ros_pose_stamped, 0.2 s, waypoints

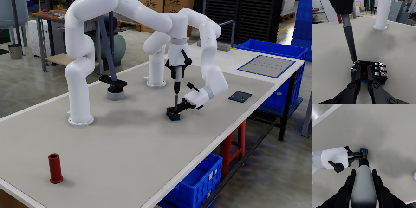R 438 -29 255, 3 -1 -100, -48 -88 0, 36. L 440 19 55, -47 -82 -33, -87 50 -1, 13. Camera 1234 -1352 788, -52 75 -41, 82 58 2
right_pose: {position: {x: 0.4378, y: -0.0295, z: 0.2546}, orientation: {x: 0.969, y: -0.247, z: 0.013, w: 0.001}}
right_gripper: {position: 0.0362}
left_pose: {position: {x: 0.4396, y: 0.0190, z: 0.0554}, orientation: {x: 0.406, y: -0.707, z: 0.292, w: 0.500}}
left_gripper: {position: 0.0131}

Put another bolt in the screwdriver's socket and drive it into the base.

right_pose: {position: {x: 0.4369, y: -0.0291, z: 0.2496}, orientation: {x: 0.969, y: -0.247, z: 0.013, w: 0.001}}
right_gripper: {position: 0.0000}
left_pose: {position: {x: 0.4392, y: 0.0201, z: 0.0537}, orientation: {x: 0.409, y: -0.708, z: 0.289, w: 0.498}}
left_gripper: {position: 0.0130}
